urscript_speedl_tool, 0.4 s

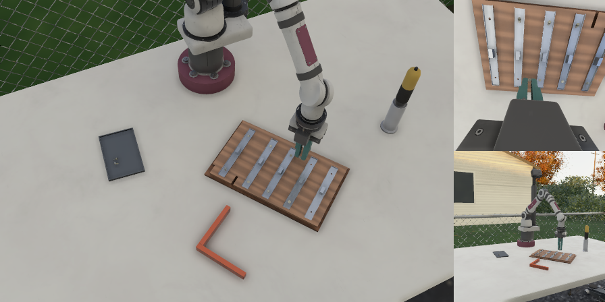R 190 1012 676, 0 100 3, -86 -1 51, 7. Camera 1071, 0 83 56, 100 0 0

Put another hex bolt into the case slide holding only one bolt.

speedl(in_tool([-0.012, -0.060, 0.032, -0.02, 0.04, 0.00]), a=5)
rq_move(232)
